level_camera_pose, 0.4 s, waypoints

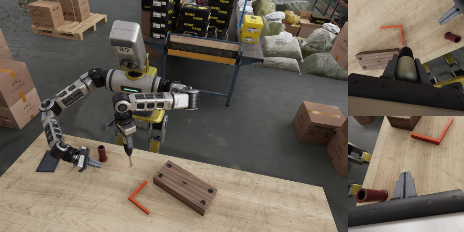R -312 955 708, 72 67 16, 11 11 -99, 2. L -150 728 668, 5 100 -2, -58 4 81, 36. Base. Camera 1077, 5 65 76, 100 -7 0
R422739427572567516511511401002 L463682417505600498442504581036 B500500500

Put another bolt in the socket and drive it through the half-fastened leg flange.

R441734419586549513515501401000 L451682420500600500443500582026
